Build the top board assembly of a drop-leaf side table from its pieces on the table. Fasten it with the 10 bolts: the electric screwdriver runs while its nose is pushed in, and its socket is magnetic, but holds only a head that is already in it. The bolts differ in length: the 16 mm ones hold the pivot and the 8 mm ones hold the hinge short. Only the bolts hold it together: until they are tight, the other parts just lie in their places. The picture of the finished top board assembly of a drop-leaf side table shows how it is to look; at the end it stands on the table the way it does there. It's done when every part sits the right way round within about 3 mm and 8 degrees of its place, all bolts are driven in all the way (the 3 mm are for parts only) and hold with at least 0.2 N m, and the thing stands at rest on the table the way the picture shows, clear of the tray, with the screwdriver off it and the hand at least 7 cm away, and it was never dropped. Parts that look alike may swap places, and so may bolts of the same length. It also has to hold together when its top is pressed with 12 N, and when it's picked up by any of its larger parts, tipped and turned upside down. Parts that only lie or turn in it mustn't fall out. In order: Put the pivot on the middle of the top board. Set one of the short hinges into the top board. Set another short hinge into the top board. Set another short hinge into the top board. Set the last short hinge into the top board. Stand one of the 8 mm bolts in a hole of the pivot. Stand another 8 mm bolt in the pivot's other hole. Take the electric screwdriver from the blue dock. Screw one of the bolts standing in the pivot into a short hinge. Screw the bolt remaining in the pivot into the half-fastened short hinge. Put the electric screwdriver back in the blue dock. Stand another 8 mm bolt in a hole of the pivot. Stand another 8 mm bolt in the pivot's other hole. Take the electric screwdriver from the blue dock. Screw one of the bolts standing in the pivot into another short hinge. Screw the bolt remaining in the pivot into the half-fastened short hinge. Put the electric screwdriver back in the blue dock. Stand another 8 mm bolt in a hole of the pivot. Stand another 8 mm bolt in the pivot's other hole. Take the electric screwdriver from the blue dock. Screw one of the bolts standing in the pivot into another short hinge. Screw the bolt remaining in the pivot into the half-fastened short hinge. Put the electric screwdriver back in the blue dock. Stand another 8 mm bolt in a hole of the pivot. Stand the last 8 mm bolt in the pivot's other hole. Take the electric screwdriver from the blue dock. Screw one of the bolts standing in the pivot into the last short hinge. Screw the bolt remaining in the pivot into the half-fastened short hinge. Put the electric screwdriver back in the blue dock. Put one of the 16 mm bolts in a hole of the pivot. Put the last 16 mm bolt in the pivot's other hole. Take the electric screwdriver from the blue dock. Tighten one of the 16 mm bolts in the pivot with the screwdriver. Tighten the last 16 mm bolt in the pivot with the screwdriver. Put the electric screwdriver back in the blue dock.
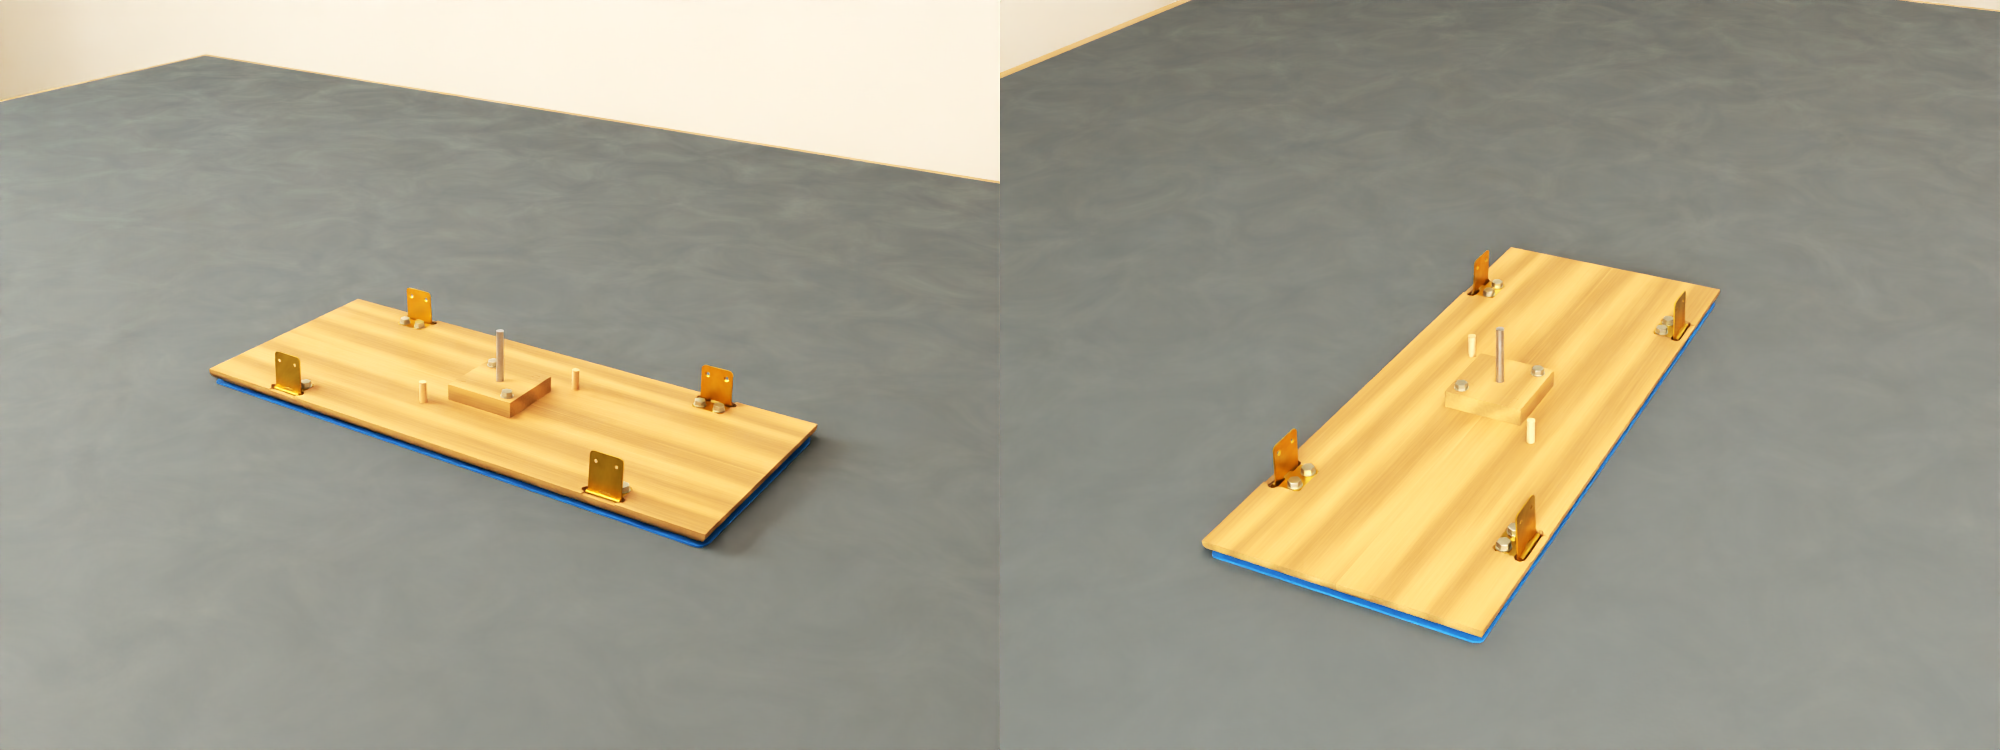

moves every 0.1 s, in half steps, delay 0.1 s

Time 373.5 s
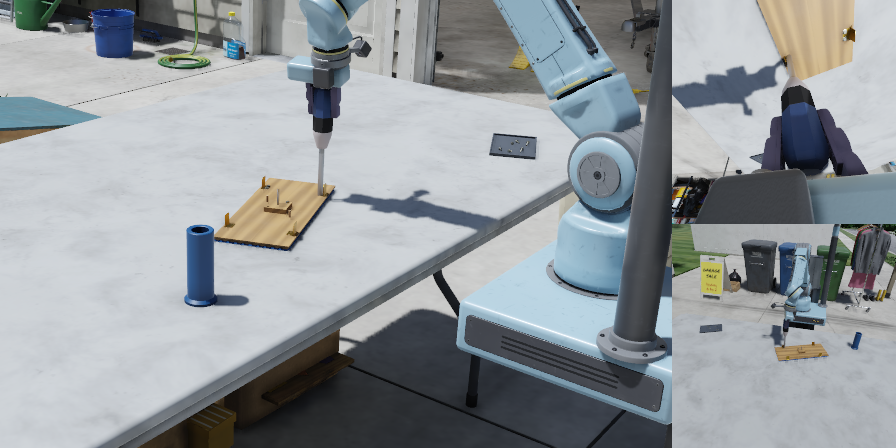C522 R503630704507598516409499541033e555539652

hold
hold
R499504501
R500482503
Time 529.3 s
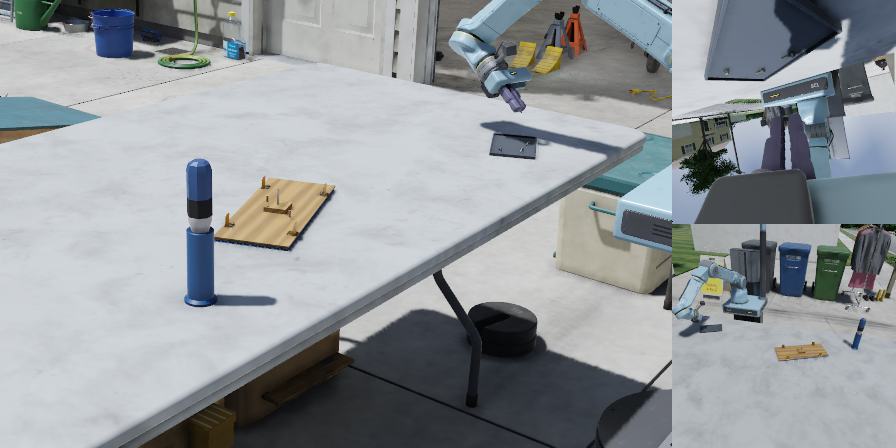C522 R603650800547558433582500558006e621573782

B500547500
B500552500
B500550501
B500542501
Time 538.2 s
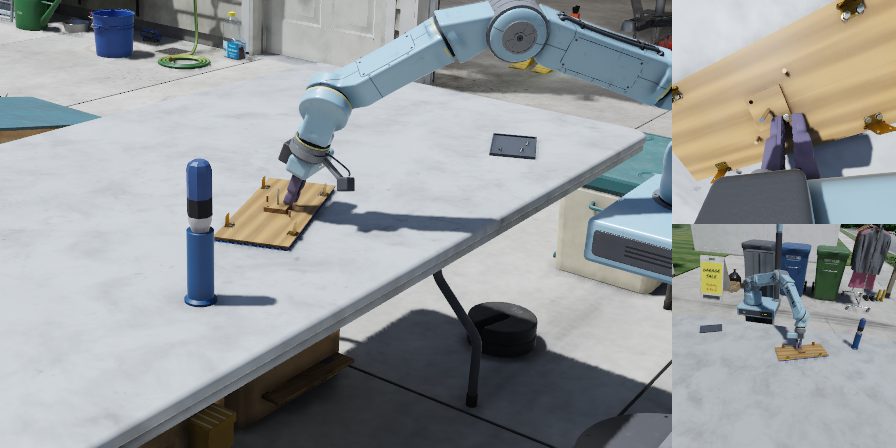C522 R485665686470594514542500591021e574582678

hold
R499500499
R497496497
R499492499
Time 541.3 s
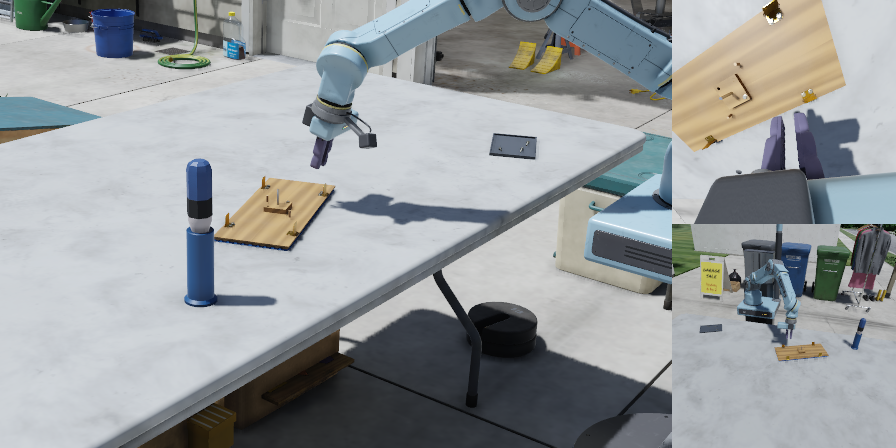C522 R498652699480597511549500587011e581566687

R565500563488516481500
R566500564486518480500
R565496563485516478500
R566496561484518480500
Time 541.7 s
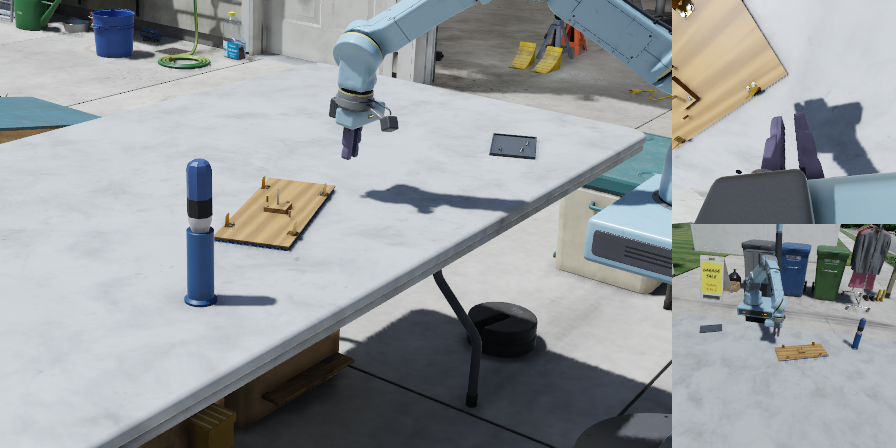C522 R512652713495600504559500581011e584560697

R566496564482518481500
R565498565481518480500
R563500567481518480500
R563502564482518481500
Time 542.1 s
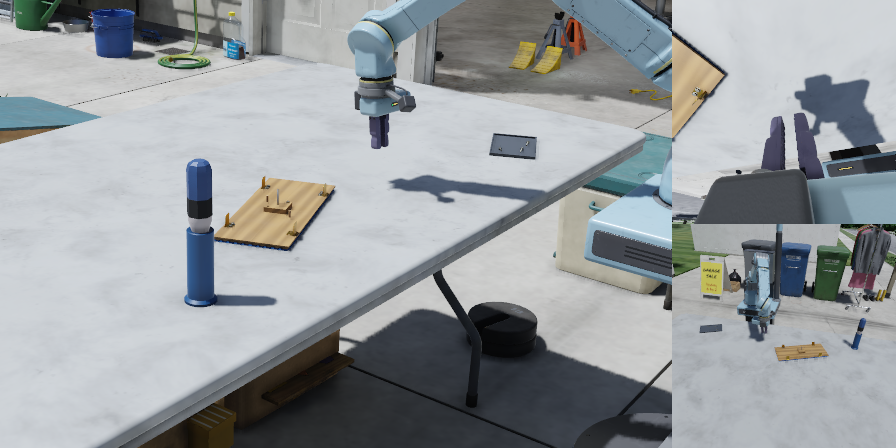C522 R528651729511599489571500571011e588558712

R566504561479518481500
R568504563478520482500
R568504560479520484500
R566504556478518485500
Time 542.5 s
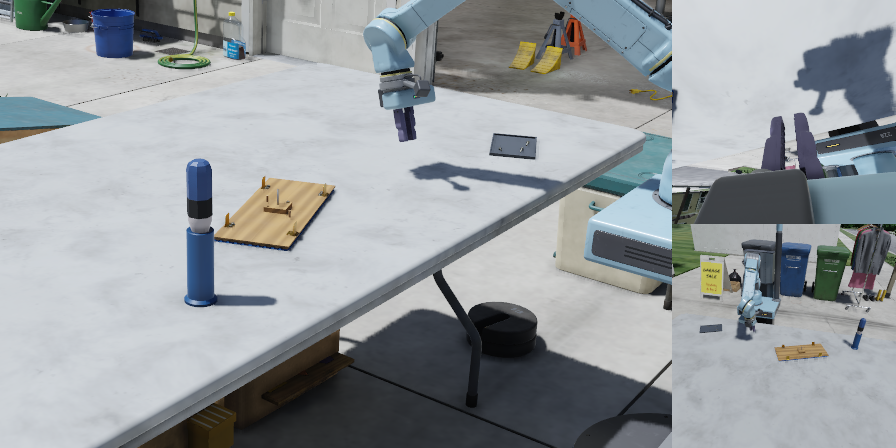C522 R543651743521594472580500560011e592559726

R566504558478518485500
R565502563478518485500
R563500561478516488500
R565500563478516488500
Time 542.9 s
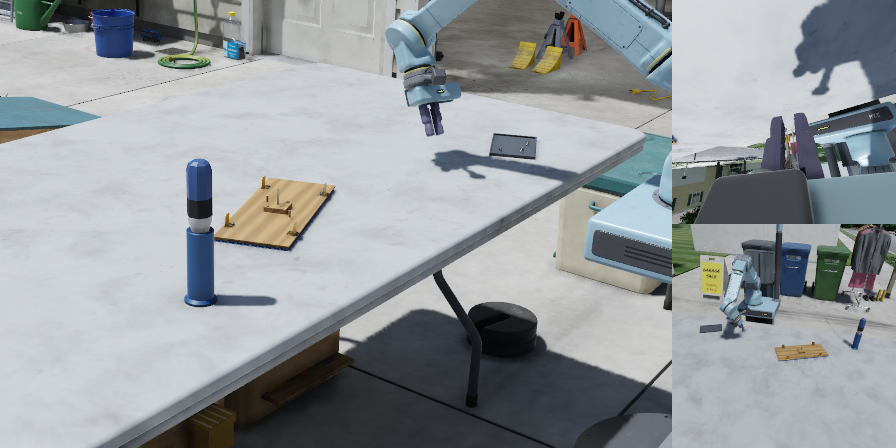C522 R557652756526585453588500548011e596562740

R565498563479516490500
R568502563478518491500
R567502566479516492500
R566500564479514492500
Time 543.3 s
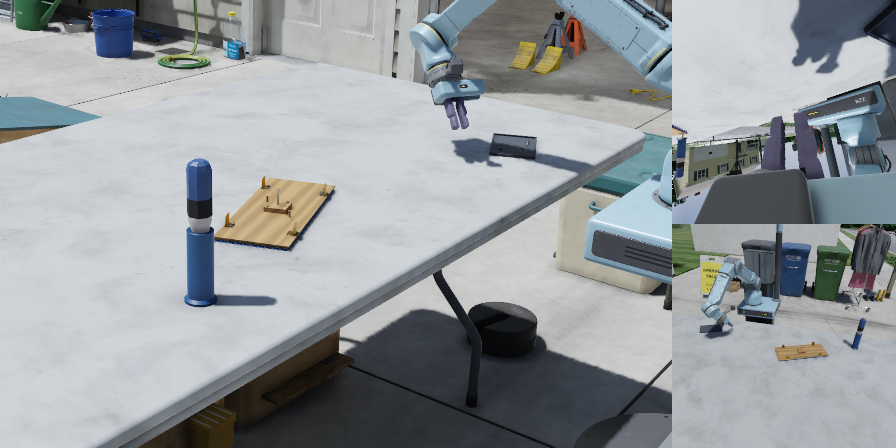C522 R569652768525575439592500538011e602566751

R562504563480514494500
R561512561483512494500
R551518551487510495500
R541524541489508497500
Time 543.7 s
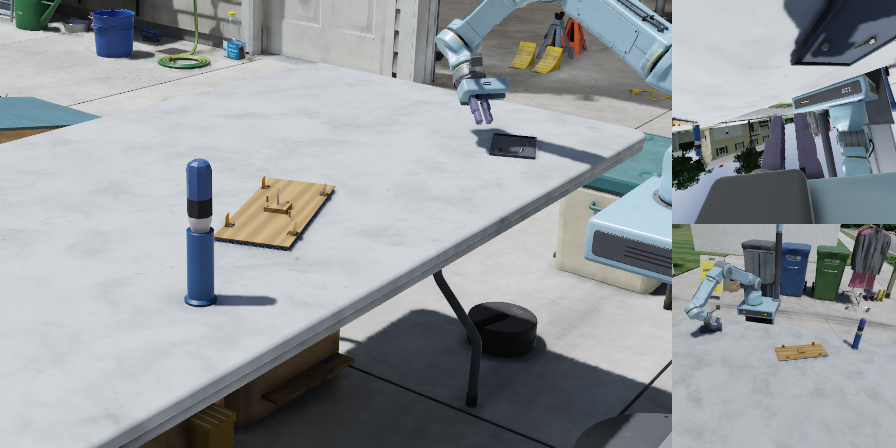C522 R584654784521563426596500527011e612576767

R529534528490506498500
R516544517493506498500
R505540506496504498500
R501532501497502500500
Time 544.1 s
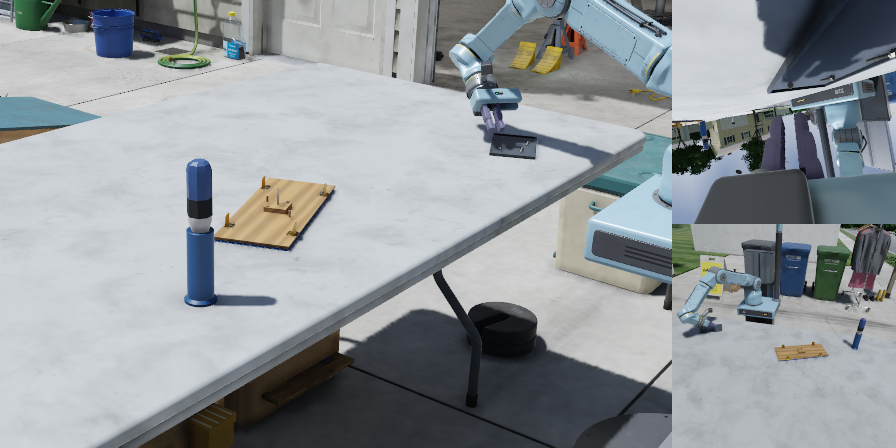C522 R590660789519559421597500523011e614583772

R500516500
R500504500
hold
hold
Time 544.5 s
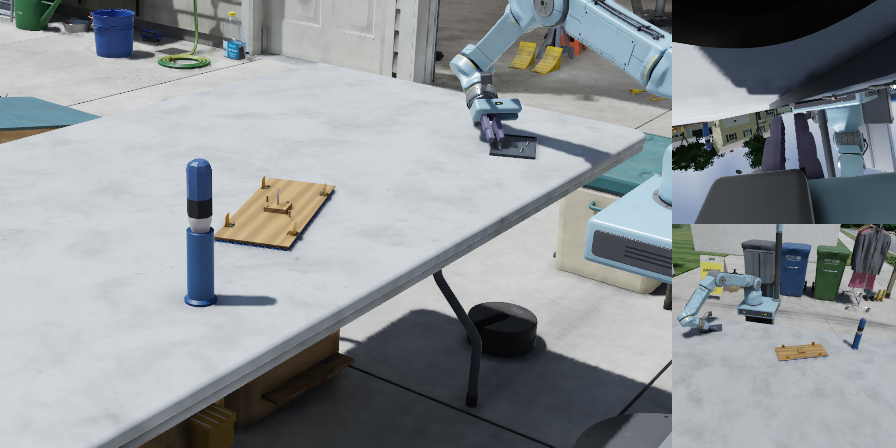C522 R590664789518557420598500522011e614587774

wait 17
R504502493500496500500
R510504485500492500500
R510506482500492500500
R507508487500492500500
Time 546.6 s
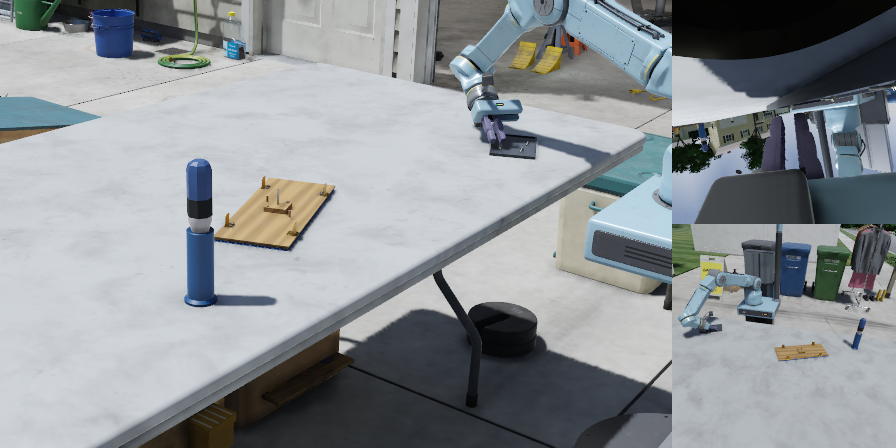C522 R591665788520557421597500525011e613585773

R504506493
hold
hold
hold
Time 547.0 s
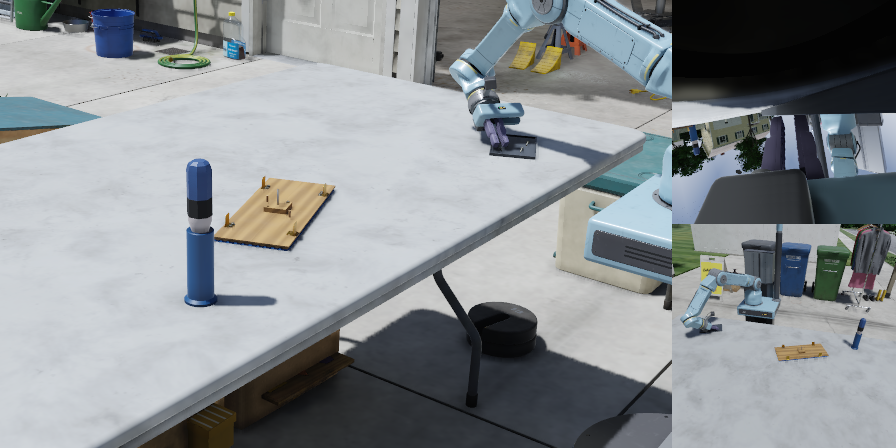C522 R592666786523557421596500528011e613585772

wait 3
R500502500
R500504500
R500506500
R501508501
R501508501
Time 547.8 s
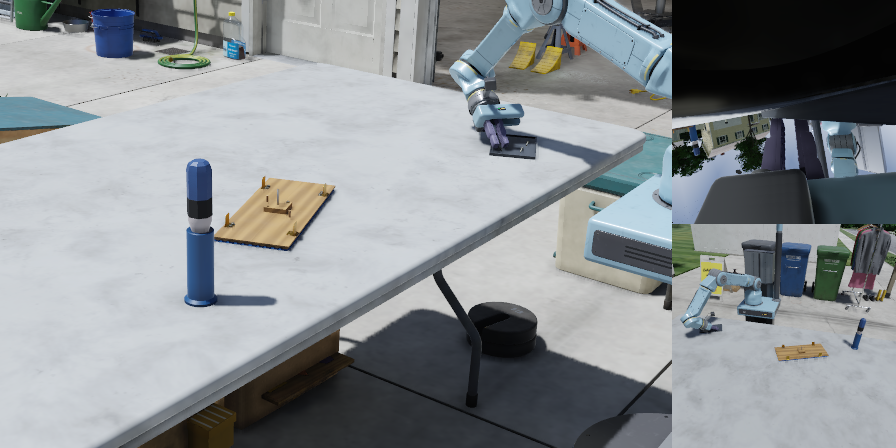C522 R592667786523557421596500528011e613585772

R500508500
R500500500
hold
hold
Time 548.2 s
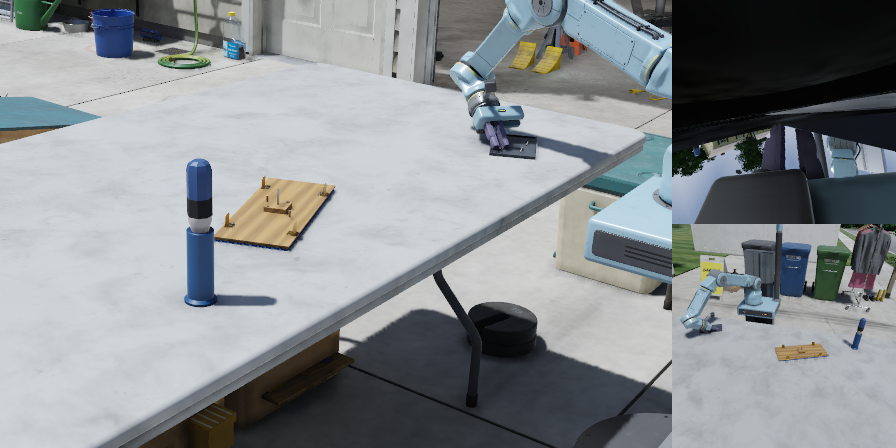C522 R592668786523557421596500528011e613586773

hold
hold
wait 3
R500500500500500500489
hold
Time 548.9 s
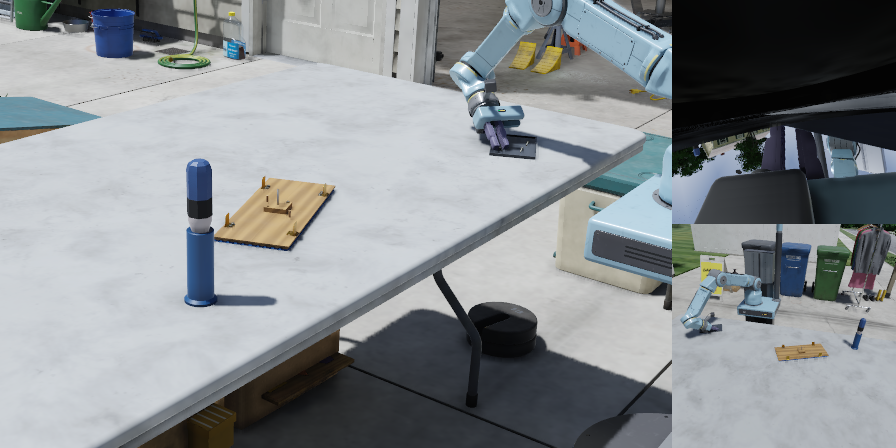C522 R592668786523557421596500528007e613586773

hold
hold
hold
hold
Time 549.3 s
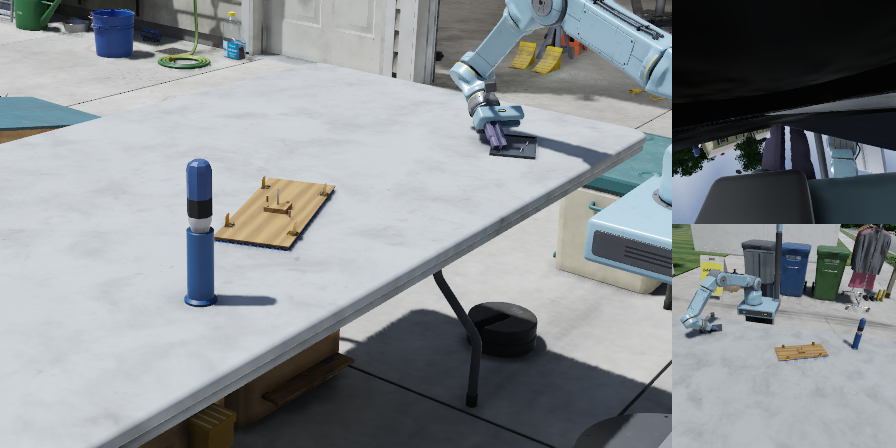C522 R592668786523557421596500528006e613586773

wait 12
R500496500
R500480500
R500462500
R500450500
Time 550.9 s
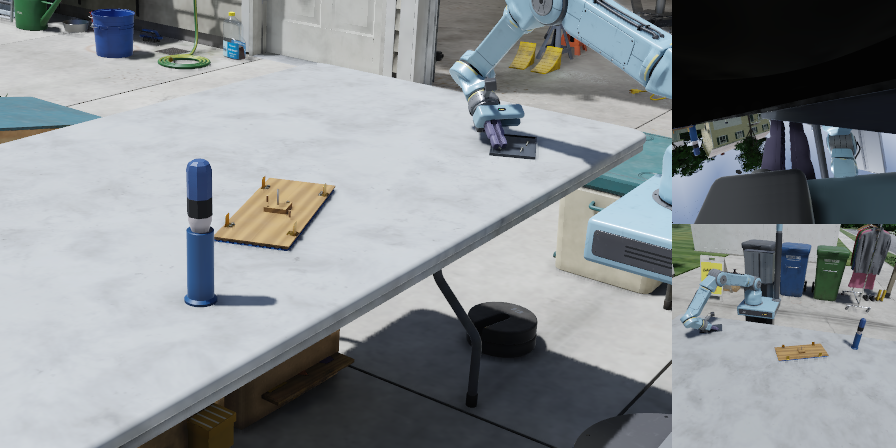C522 R592665786523558421596500528006e613583772

R500448500
R501452501
R501462501
R500472500
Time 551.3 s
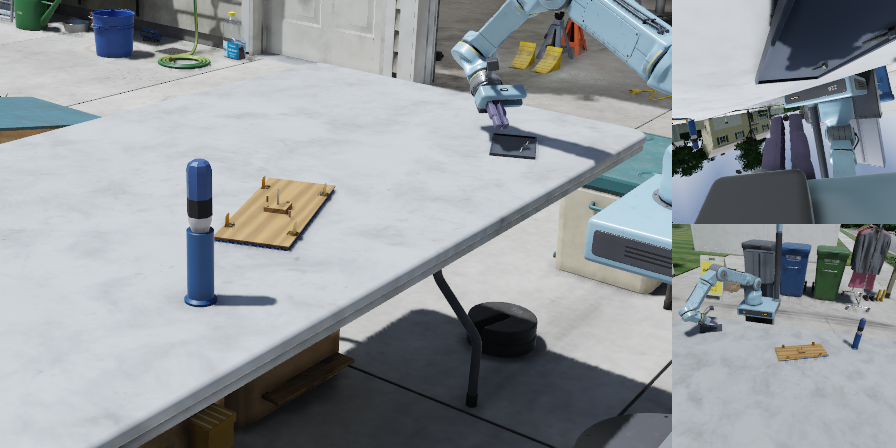C522 R592654786523558422596500528006e615576770

R500480500
R500490500
hold
hold
